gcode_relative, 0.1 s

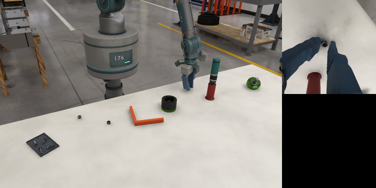R 482 272 24, -5 14 -99, -34 93 15, 20. Base. Camera 1380 -500 635, -77 40 -50, 46 89 1

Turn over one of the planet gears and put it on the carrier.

G91 G1 X-0.3 Y0.0 Z-3.3
